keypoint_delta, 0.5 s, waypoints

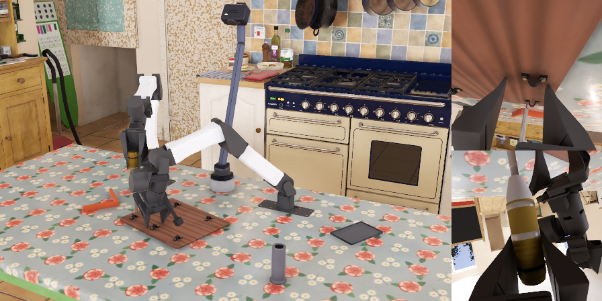R -318 642 1753, -1 47 -88, 100 0 -2, 36. L -244 817 1673, -29 85 44, -83 1 -56, 56. Camera 1600, 0 32 95, 100 1 0

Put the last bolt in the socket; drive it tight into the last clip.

R500505497510504501489504501 L500500500496500498504500503
